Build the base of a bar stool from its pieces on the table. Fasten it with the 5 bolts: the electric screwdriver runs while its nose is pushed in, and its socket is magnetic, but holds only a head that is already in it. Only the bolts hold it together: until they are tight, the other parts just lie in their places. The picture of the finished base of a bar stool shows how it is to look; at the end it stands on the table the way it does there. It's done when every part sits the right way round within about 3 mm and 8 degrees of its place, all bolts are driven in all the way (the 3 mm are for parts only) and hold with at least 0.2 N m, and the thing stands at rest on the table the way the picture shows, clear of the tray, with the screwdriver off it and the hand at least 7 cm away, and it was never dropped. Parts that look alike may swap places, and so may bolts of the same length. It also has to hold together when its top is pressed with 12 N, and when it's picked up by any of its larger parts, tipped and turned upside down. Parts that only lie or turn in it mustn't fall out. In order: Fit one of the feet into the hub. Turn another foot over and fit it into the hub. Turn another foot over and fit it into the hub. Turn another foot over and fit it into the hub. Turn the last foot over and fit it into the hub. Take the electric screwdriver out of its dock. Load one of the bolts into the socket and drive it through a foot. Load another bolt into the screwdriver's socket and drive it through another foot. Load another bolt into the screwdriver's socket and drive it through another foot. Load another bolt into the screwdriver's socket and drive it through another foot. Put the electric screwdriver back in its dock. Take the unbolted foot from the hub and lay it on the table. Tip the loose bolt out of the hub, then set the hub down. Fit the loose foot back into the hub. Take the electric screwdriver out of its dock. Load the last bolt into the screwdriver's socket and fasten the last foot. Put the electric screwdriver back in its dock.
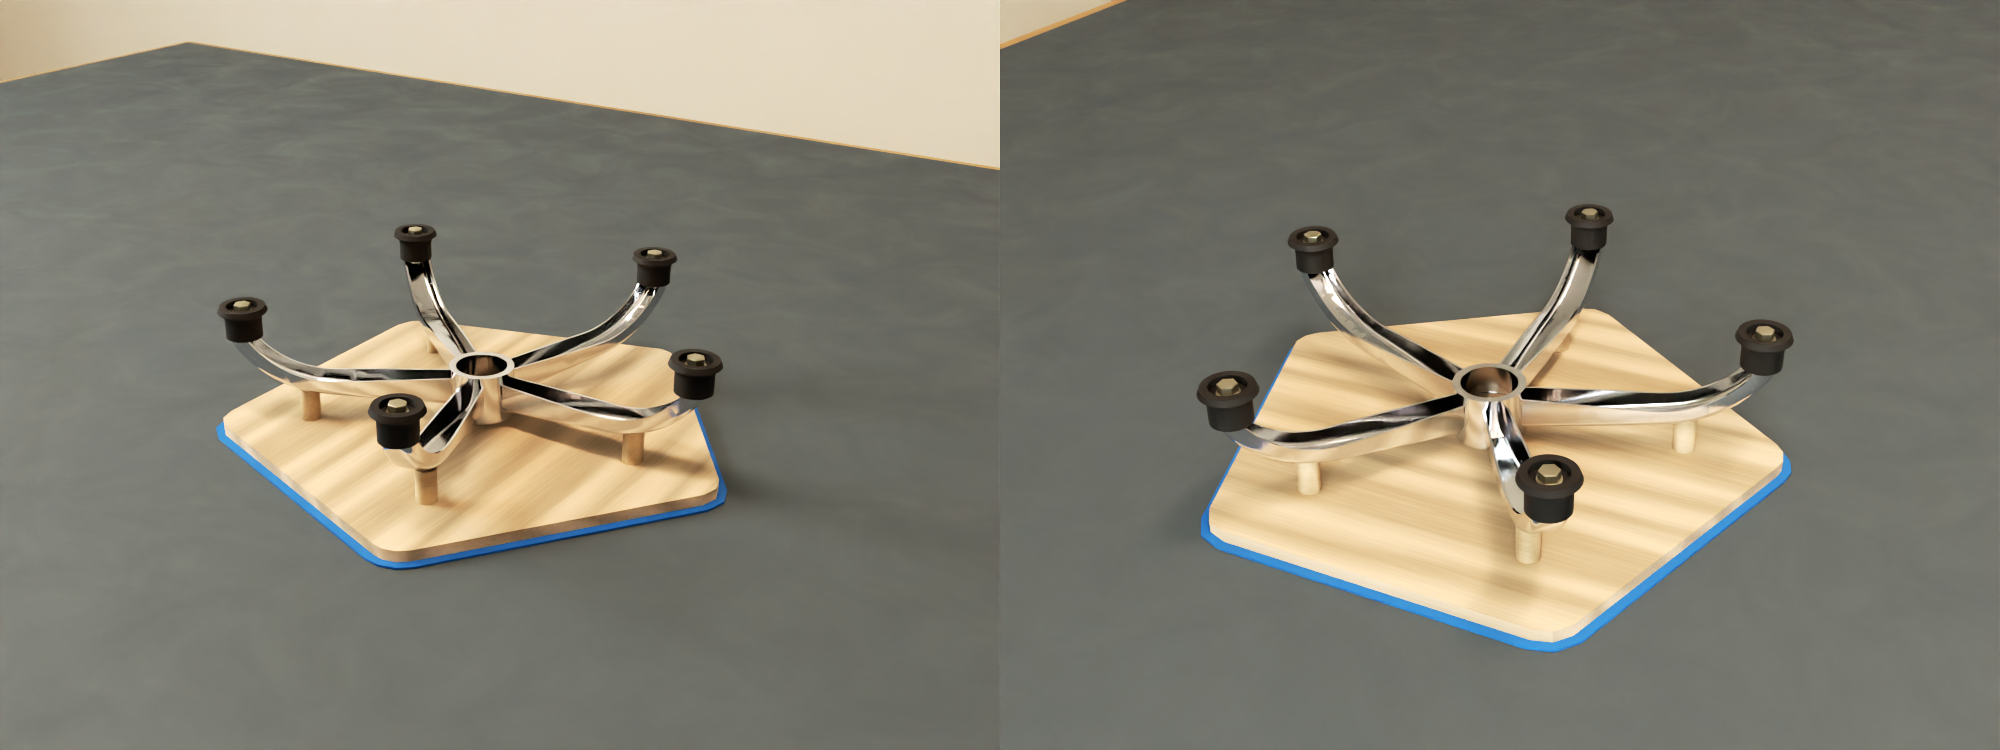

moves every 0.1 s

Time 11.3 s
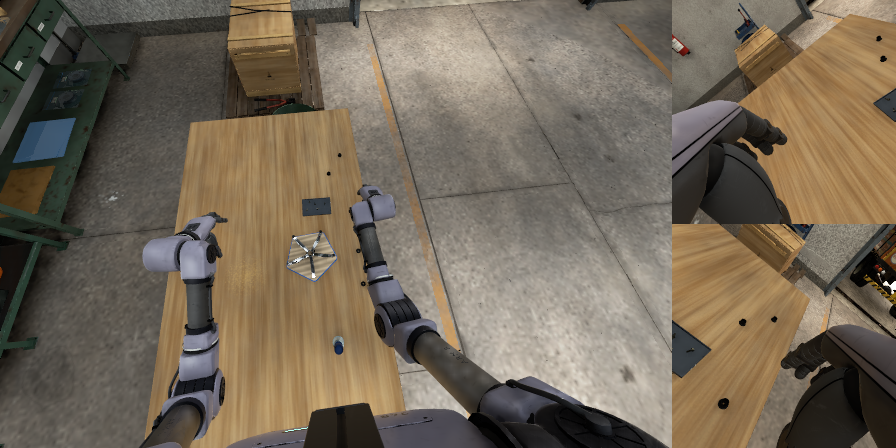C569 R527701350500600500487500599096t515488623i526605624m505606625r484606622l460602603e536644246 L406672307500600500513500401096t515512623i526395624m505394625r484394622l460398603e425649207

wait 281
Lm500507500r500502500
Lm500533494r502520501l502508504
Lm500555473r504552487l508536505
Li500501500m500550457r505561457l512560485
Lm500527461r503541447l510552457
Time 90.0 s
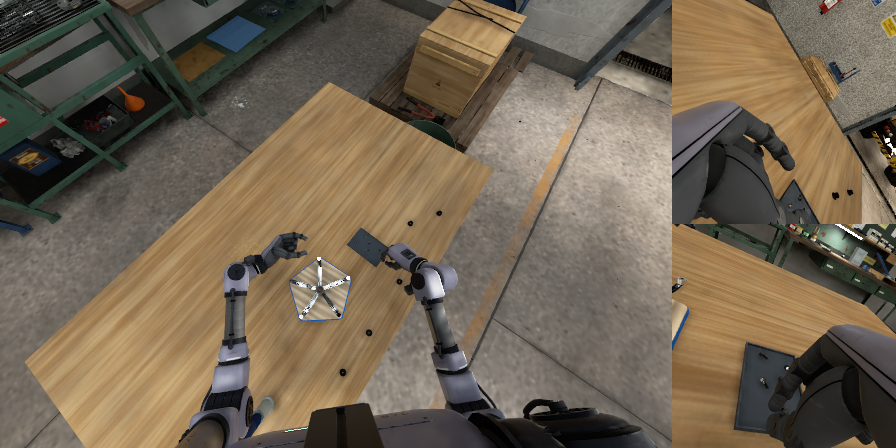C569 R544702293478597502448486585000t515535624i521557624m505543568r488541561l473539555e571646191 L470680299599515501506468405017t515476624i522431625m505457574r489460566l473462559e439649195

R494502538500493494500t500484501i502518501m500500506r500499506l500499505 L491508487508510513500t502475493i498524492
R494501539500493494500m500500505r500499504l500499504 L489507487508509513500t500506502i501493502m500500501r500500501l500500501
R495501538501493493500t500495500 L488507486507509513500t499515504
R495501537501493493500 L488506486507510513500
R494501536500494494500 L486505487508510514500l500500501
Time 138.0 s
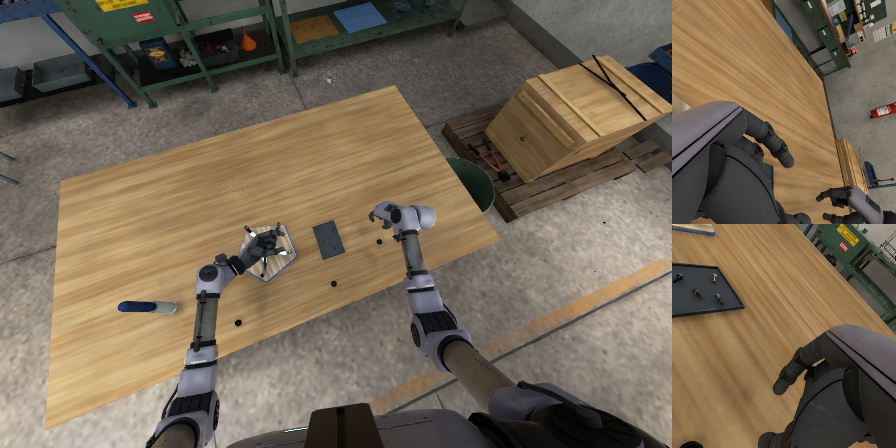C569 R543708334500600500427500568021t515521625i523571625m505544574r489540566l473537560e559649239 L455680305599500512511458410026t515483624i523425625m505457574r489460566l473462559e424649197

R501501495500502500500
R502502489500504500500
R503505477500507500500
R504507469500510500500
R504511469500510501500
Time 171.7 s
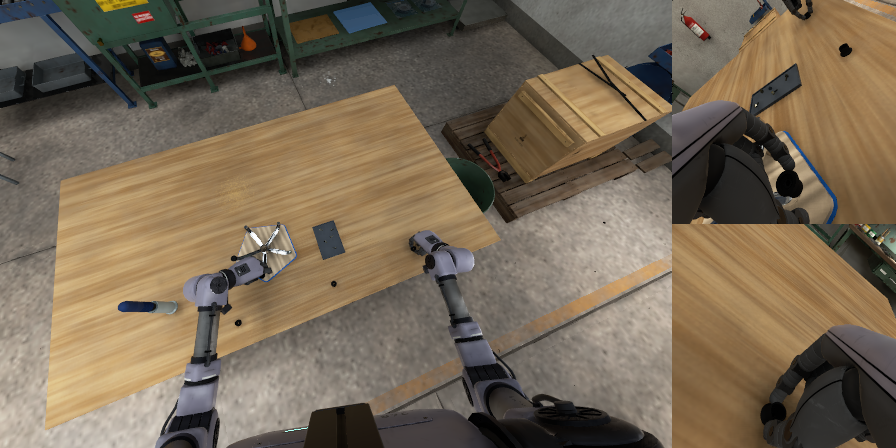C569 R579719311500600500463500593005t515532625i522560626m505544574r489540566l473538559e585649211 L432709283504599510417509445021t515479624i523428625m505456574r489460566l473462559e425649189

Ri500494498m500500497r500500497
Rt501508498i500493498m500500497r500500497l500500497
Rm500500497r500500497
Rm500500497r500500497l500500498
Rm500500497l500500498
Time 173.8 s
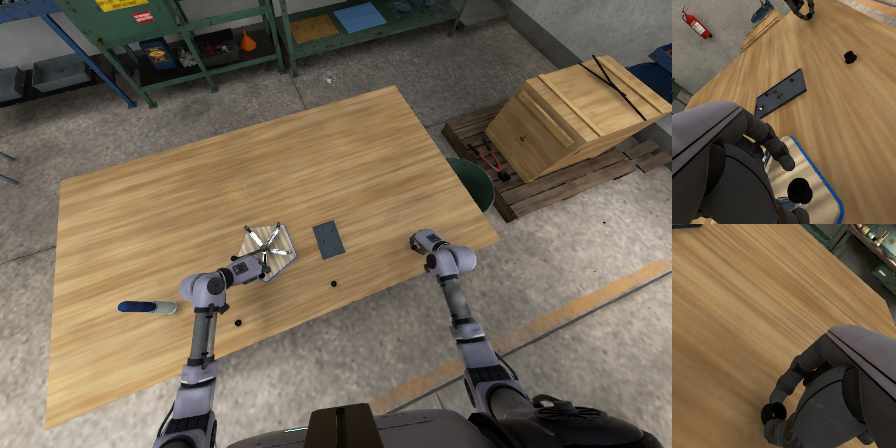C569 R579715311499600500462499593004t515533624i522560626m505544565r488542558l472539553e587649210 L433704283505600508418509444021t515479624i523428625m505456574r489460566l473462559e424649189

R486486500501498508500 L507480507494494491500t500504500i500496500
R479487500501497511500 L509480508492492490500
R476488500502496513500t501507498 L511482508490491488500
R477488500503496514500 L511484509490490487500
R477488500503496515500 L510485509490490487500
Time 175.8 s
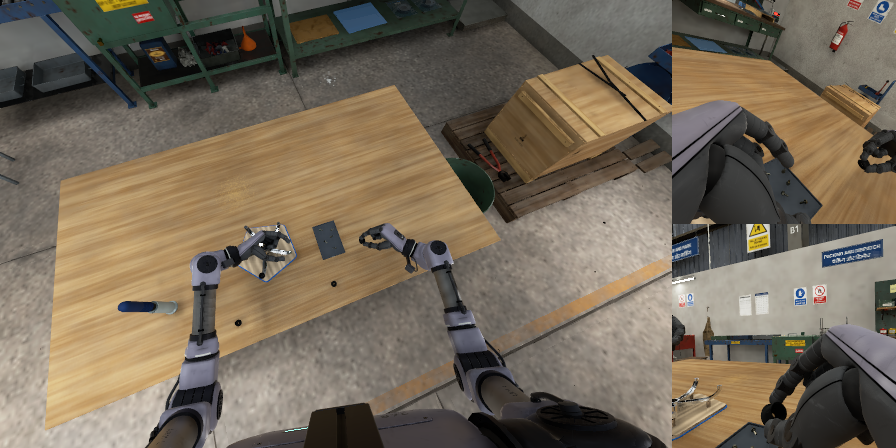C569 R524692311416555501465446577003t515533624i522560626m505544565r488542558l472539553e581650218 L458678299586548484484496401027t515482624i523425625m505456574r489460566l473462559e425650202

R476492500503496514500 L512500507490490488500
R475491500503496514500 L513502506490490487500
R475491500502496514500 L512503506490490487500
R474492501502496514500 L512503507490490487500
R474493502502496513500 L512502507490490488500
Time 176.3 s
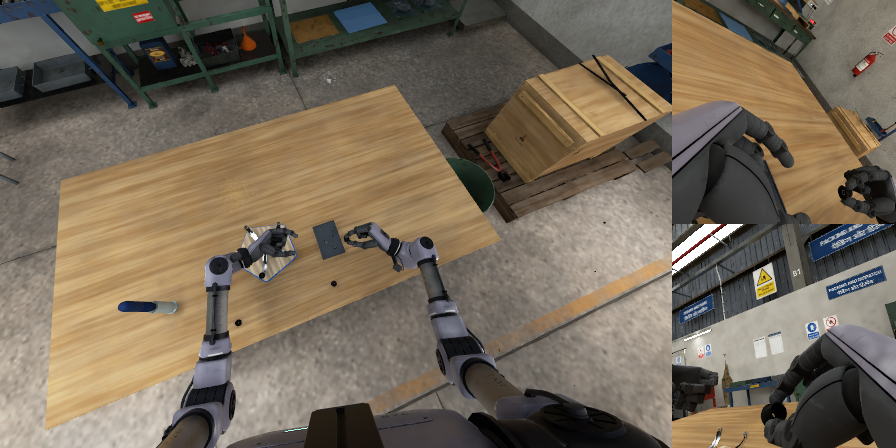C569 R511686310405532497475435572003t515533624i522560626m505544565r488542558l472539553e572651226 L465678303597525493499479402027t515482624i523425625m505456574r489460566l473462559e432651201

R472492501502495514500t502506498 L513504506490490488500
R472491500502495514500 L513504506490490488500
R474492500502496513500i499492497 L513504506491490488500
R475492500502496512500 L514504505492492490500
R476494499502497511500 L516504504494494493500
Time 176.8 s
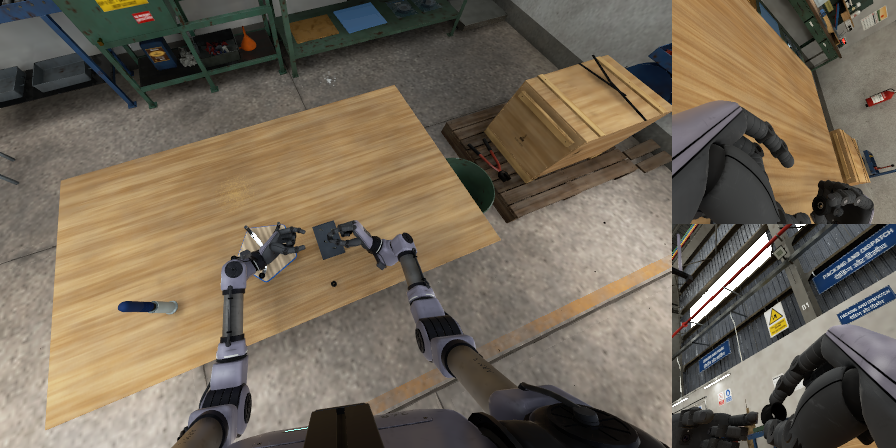C569 R496681310401508490487428568004t515532624i521559625m505544565r488542558l472539553e561650238 L472679306600503508509462408027t515482624i523425625m505456574r489460566l473462559e441653200

R477496498501498508500i499494498 L518503504496496495500
R481498498501498504500 L519502503
R486499499500499502500 L519501502
R492500500 L518500503
R497501500500500500500 L513500503
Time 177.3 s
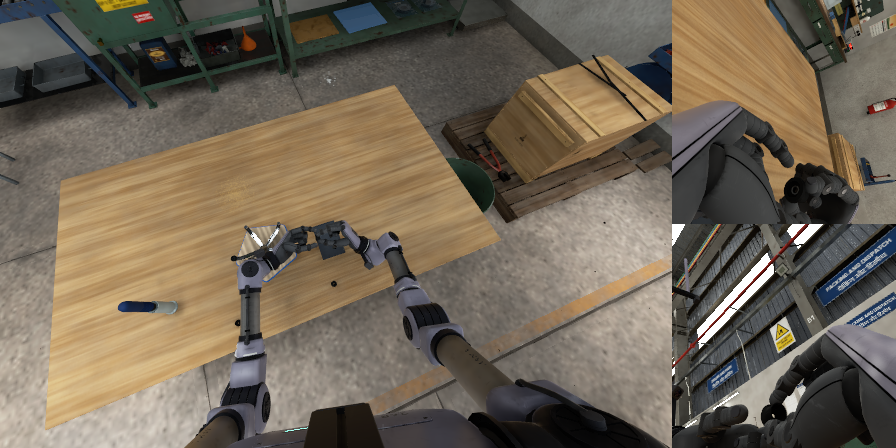C569 R487679310401500488492426567004t515532624i521559625m505544565r488542558l472539553e554648243 L482680308599499512510458410027t515482624i523425625m505456574r489460566l473462559e451653201

L507500501
Rt501507499
hold
L500500500
R500500500
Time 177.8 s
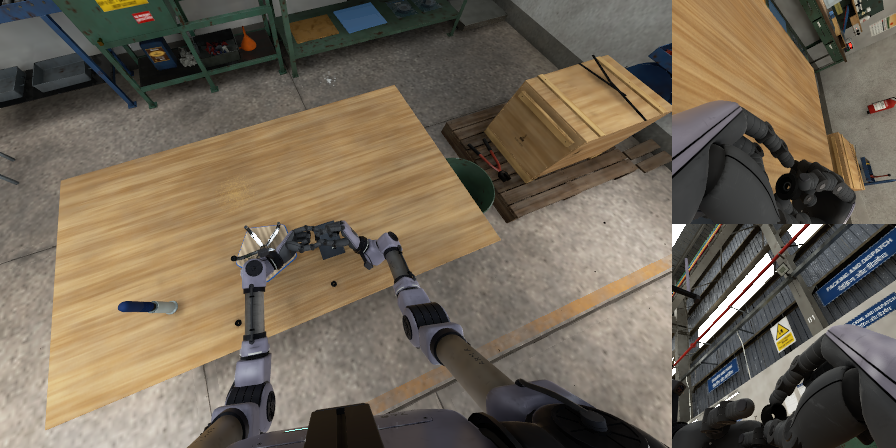C569 R487680310401500488492426566004t515532625i521559625m505544565r488542558l472539553e554648244 L484680309599500511510458410027t515482624i523425625m505456574r489460566l473462559e453653201

hold
Rt502507498
hold
hold
hold
hold
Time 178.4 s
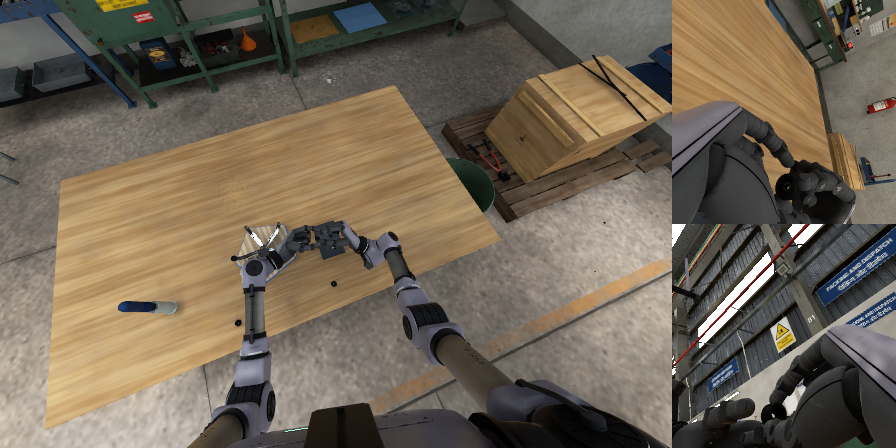C569 R487680310401500488492426566004t515532624i521559625m505544565r488542558l472539553e554648244 L484680309599499511510458410026t515482624i523425625m505456574r489460566l473462559e453653201

Lt500498500i500501500
L500501499t500495500i500504500
L500502499
Lt500496500i500504500
Lt500497500i500504500
Lt500497500
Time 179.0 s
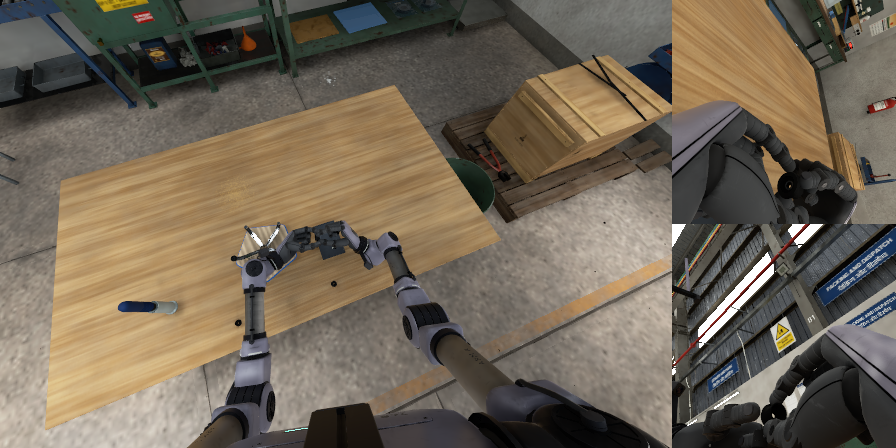C569 R487680310401500488492426566004t515532624i521559625m505544565r488542558l472539553e554648244 L484680308599499511510458410018t515476624i522431625m505456574r489460566l473462559e453653201

Lt500497500i500504500
Lt500497500i500504500
Lt500497500
Lt500497500i500504500
Lt500497500i500504500
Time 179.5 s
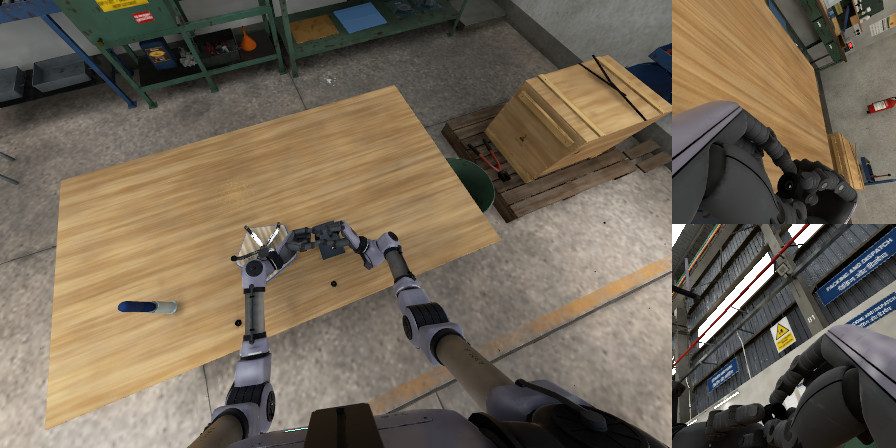C569 R487680310401500488492426566004t515532624i521559625m505544565r488542558l472539553e554648244 L484680308599499511510458410011t515472624i522436625m505456574r489460566l473462559e453653201

Lt500497500i500504500
Lt500497500i500504500
Rt501507498 Lt500497500i500504500
Lt500497500i500499500
Lt500497500i500499500
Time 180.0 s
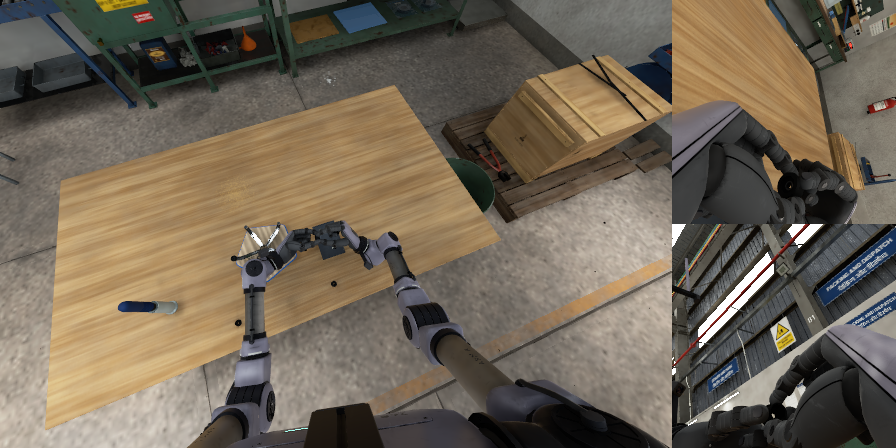C569 R487680310401500488492426566004t515532624i521559625m505544565r488542558l472539553e554648244 L484680308599499511510458410006t515468624i522438626m505456574r489460566l473462559e453653201

Lt500499500i500504499
Lt500495499i499509498m500500498r500500498l500500498
Lm500500497r500500497
Lt501494498m500500497l500500497
Lm500500497r500500497
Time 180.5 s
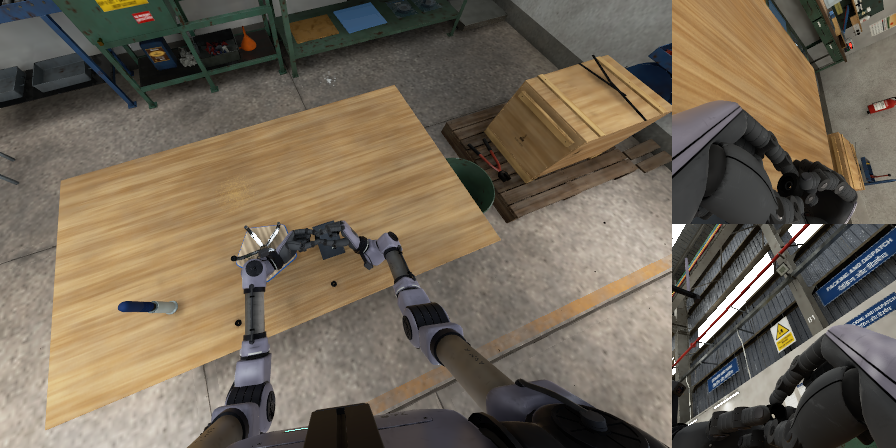C569 R487680309401500488492426566004t514532624i521559625m505544565r488542558l472539553e554648244 L484680309599499511510458410004t515467624i522440626m505456571r489460563l473462557e453653201

Lm500500497r500500497l500500498
Lm500500497l500500498
Lm500500497r500499498l500499498
Rt501504499i500497499 Lm500500497r500499498l500499498
Rt500501500i500499500
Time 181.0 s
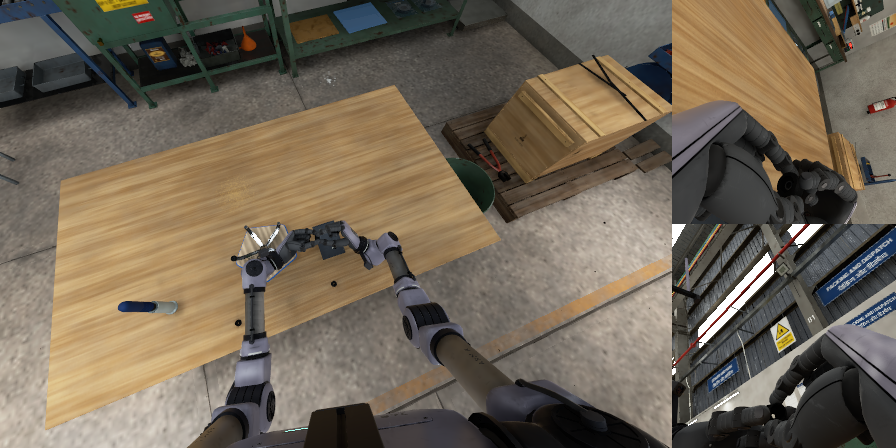C569 R487680310401500488492426566004t514532624i522559625m505544565r488542558l472539553e554648244 L484680308599499511510458410004t515467624i522440626m505456566r488459559l473461554e453653201

R501499500t500499500i500501500 Lr500499499l500499499
hold
Rt500499500i500501500 Lm500499500
Rt500499500i500502500
Rt500495500i500505500
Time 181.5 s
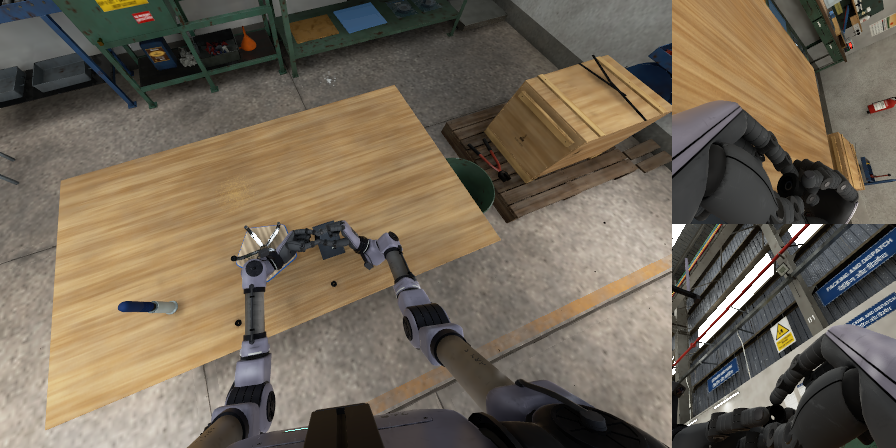C569 R487679310401500488492426566008t514529625i522561626m505544565r488542558l472539553e554648243 L484680308599499511510458410004t515468624i522440626m505455565r488458558l472461553e453653201

Rt501492500i501508500m500500504r500499504l500499503
Rt501492500i501509500m500500506r500499505l500499504
Rm500500506r500499505l500499504
Rt500498500m500500505r500499504l500499503
Rl500499502
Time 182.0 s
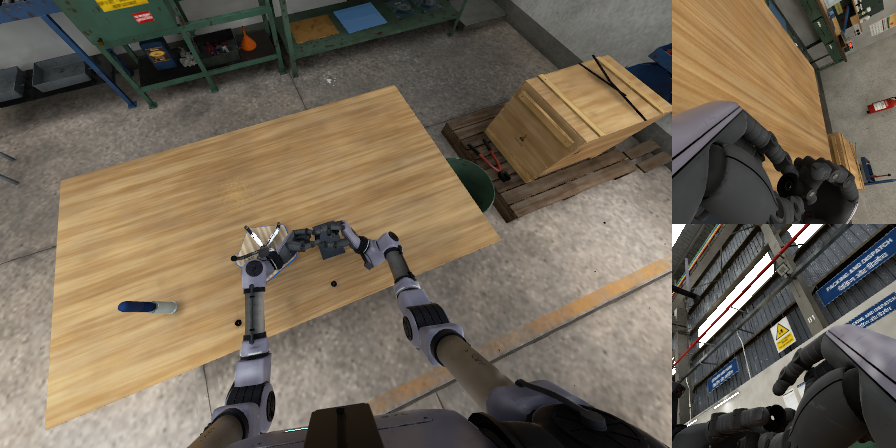C569 R487679310401500488492426566021t515521625i523571626m505543573r489540565l473538558e554648243 L484680308599499511510458410004t515468624i522440626m505455565r488458558l472461553e453653201

Rl500500502
Rr500500501
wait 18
R502500500 L499500500
R505501501 L496500500
R511501501 L492501500501501502500
R515501501500500499500 L489503500502503504500
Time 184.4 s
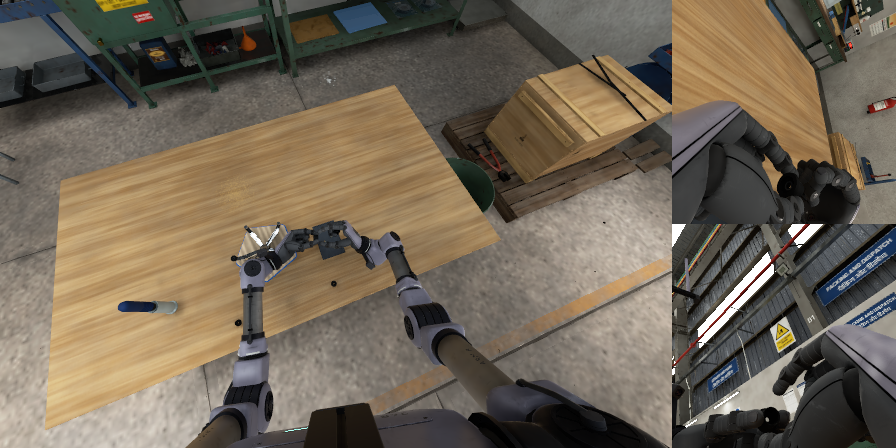C569 R489680310401500488492426566021t515521625i523571626m505544574r489540566l473538560e556648244 L482680308599500511510459410004t515468624i522440626m505455565r488458558l472461553e451653201

R517501499500500496500 L489503500505506506500
R517502495501500493500 L489502500507508509500
R517504491502500490500 L490502501508509511500
R517506489502500487500 L491503500508510512500
R516507488502500486500 L492503500508510512500
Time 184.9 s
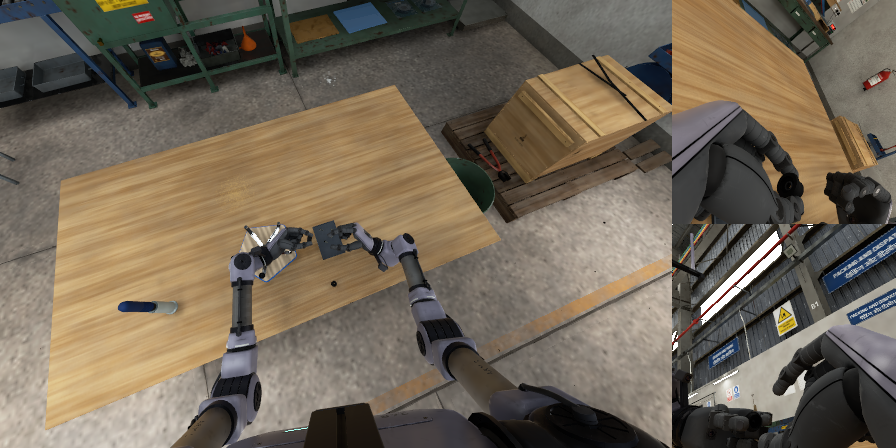C569 R499682307402515488480426565021t515521625i523571626m505544574r489540566l473538560e563651233 L477683308599517498503471404004t515468624i522440626m505455565r488458558l472461553e444653206

R515508488502500486500 L492503500508510512500
R515508488502500486500 L492504501509510512500
R515508488502499485500 L492504501509510512500i499507498
R516509488502499485500 L493503500509510512500
R515509487502500486500 L493502500509510512500t501495499
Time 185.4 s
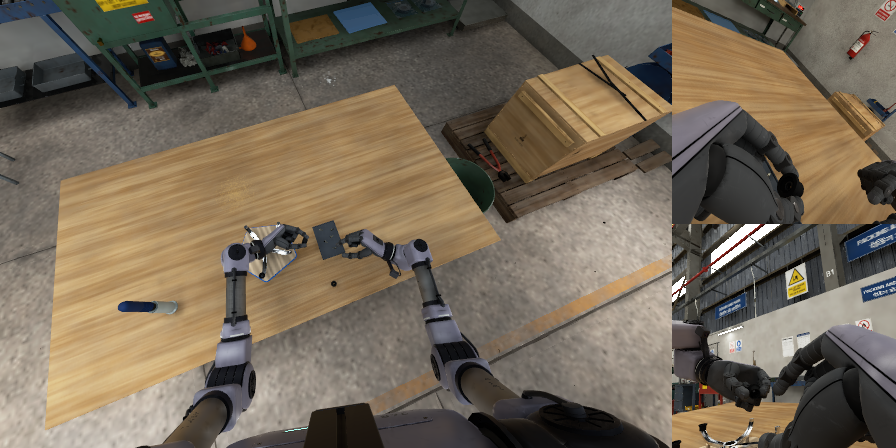C569 R507687300410541488461432562021t515521625i523571626m505544574r489540566l473538560e571652221 L472685308591539485490486402004t515468624i522441626m505455565r488458558l472461553e441652211

R514508485502500486500 L493503500508510512500
R513507485502500485500 L493503500508510513500
R512507486502500485500 L494503500509510512500
R513507486502499485500 L494503500509511512500t502494499
R514507485502499486500 L493503500508510512500
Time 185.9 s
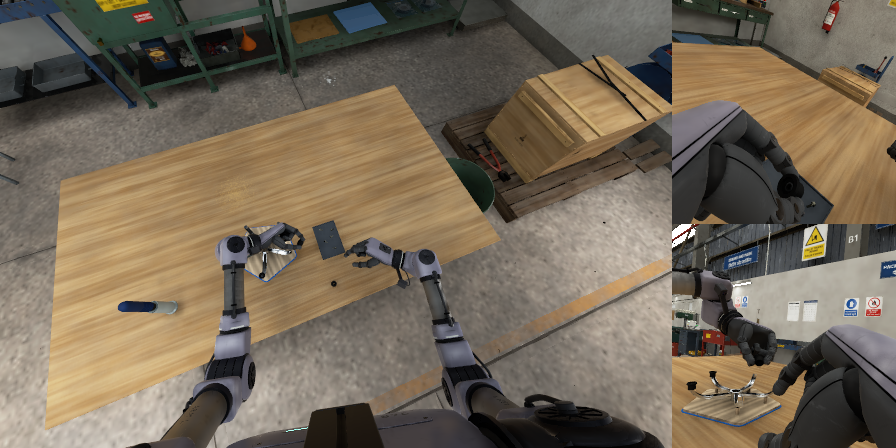C569 R515692293424564490444443560021t515521625i523571626m505544574r489540566l473538560e575652209 L468688307576561477473498404005t515469624i521441626m505455565r488458558l472461553e440651216

R516507485503500485500 L493503500509510513500
R515507485503500485500 L494504499509510513500
R514507485502499485500 L494504499508510512500
R513508487502499485500 L493503500508511512500
R512508488502500485500 L493503499509511512500
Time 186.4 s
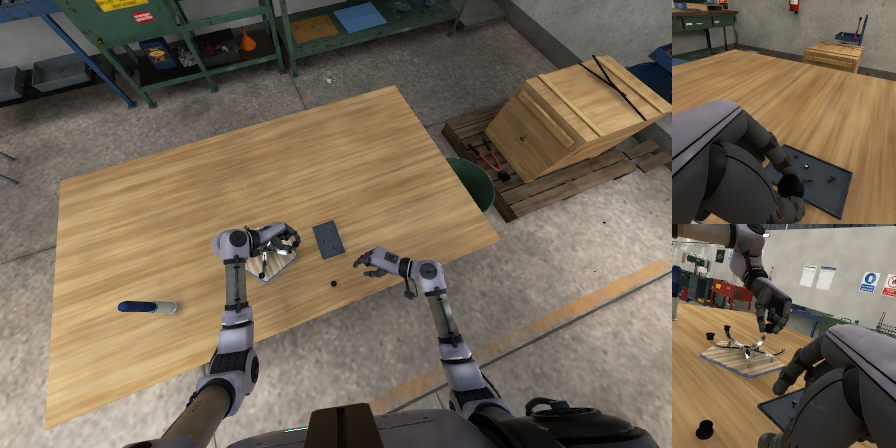C569 R523697285444583492429458557021t515521625i523571626m505544574r489540566l473538560e576650199 L464690307556579476455504411005t515469624i521441626m505455565r488458558l472461553e442651219

R512508487502500485500 L493504499509510512500t501494498
R513509486502500485500 L493505499509510512500
R514509487502500485500 L494504499509510513500
R514509488502499485500 L494504499508510513500
R514509487502499485500 L494505499508510512500t501494499
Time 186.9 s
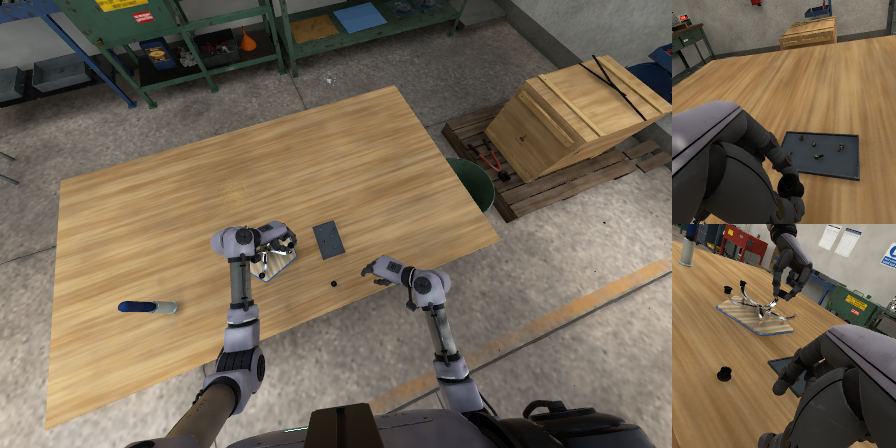C569 R531702279468595496420476555021t515521625i523571626m505544574r489540566l473538560e571649190 L459693306532593482439506421005t515468624i521441626m505455565r488458558l472461553e446651219

R513508487502500485500 L494505499509510512500
R512508487502500485500 L494505498508510512500
R512508488502500485500 L494505498508510512500
R510508489502499487500 L493506499508510512500
R508507491501499490500 L493507498507509511500
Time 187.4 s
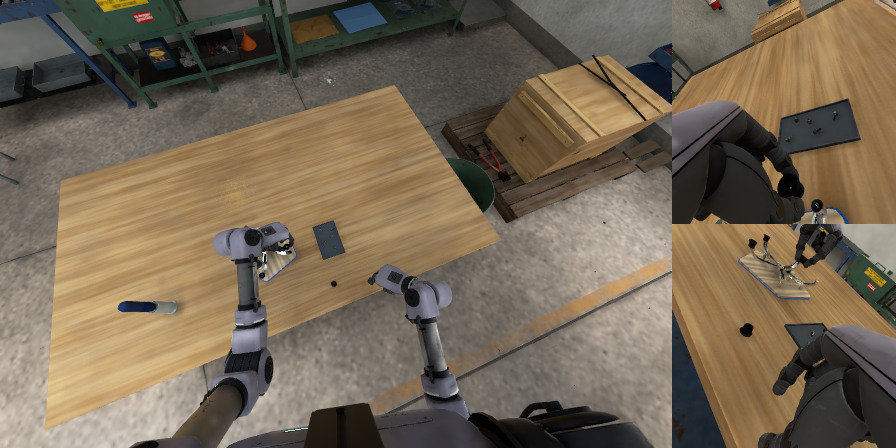C569 R539706272493600500416495555021t515521625i523571626m505544574r489540566l473538560e562647183 L455696306509599494424503435005t515468624i521441626m505455565r488458558l472461553e451651218

R506505494500500493500 L495509498506507508500
R503503497 L498509499504504505500
R501501499501500499500 L500507500
L500504500
hold
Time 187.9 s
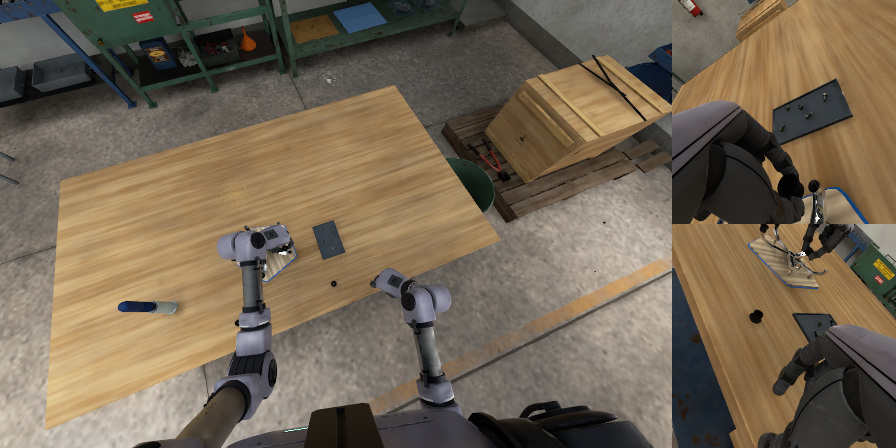C569 R541708271500600500416500554021t515521625i523571626m505544574r489540566l473538560e560646181 L453700306501600499420500440005t515468624i521441626m505455565r488458558l472461553e453651217

L500500500
hold
hold
hold
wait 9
L501502499501500500500
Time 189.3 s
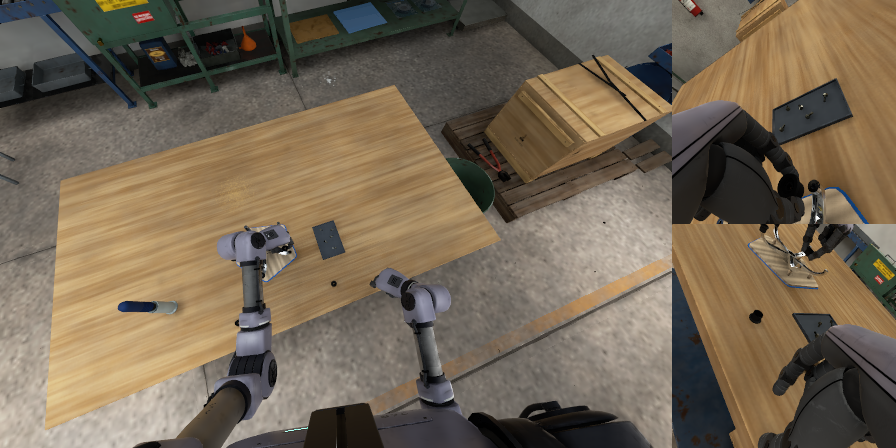C569 R541708271500600500416500554021t515521625i523571626m505544574r489540566l473538560e560646181 L453700306501600499420500440005t515468624i521441626m505455565r488458558l472461553e453651217

L503505498502500499500
R500500500 L506508496503500498500
L507510496504500498500
L506510497503500498500
L503508499502500498500
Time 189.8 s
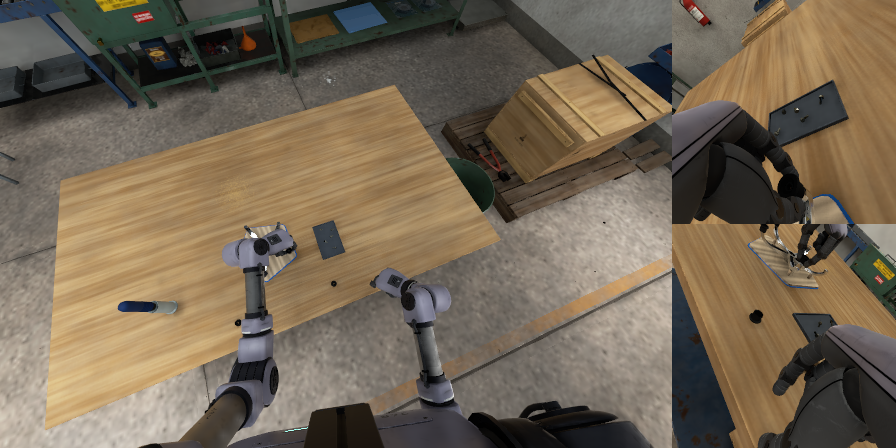C569 R541708271500600500416500554021t515521625i523571626m505544574r489540566l473538560e560646181 L456705305504600504420506440005t515468624i521441626m505455565r488458558l472461553e454652213

L501505501
L500503500
L500501500
L500501499
hold
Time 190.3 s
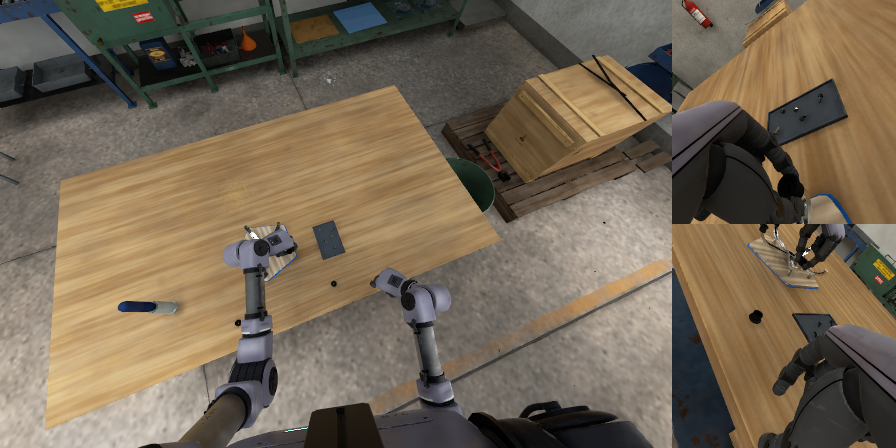C569 R541708271500600500416500554021t515521625i523571626m505544574r489540566l473538560e560646181 L456706305504600505420506440005t515468624i521441626m505455565r488458558l472461553e453652213

L500501498
hold
L499501500
hold
L499501500
